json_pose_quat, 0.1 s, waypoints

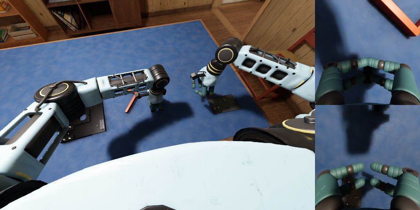R 384 -272 865, -2 21 -98, 100 9 0, 10, tips 19 -13 109, 19 13 109, -19 13 109, -19 -13 109. L 397 -57 783, -1 13 -99, 100 4 0, 0, tips 19 6 108, 19 -5 108, -19 -11 109, -19 12 109. Base. Camera 114 -16 1361, 43 -10 -90, -22 -97 0
{"right": {"position": [0.384, -0.272, 0.865], "rotation": [0.078, -0.670, -0.735, -0.070], "gripper": 0.010, "thumb": [0.019, -0.013, 0.109], "index": [0.019, 0.013, 0.109], "middle": [-0.019, 0.013, 0.109], "ring": [-0.019, -0.013, 0.109]}, "left": {"position": [0.397, -0.057, 0.783], "rotation": [0.046, -0.691, -0.720, -0.043], "gripper": 0.000, "thumb": [0.019, 0.006, 0.108], "index": [0.019, -0.005, 0.108], "middle": [-0.019, -0.011, 0.109], "ring": [-0.019, 0.012, 0.109]}, "base": [0.000, 0.000, 0.000]}

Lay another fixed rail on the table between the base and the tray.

{"right": {"position": [0.385, -0.272, 0.865], "rotation": [0.081, -0.669, -0.735, -0.072], "ring": [-0.019, -0.014, 0.109]}, "left": {"position": [0.393, -0.066, 0.772], "rotation": [0.042, -0.699, -0.712, -0.042], "thumb": [0.019, 0.000, 0.104], "index": [0.019, 0.004, 0.101], "middle": [-0.019, 0.001, 0.101], "ring": [-0.019, 0.000, 0.100]}}
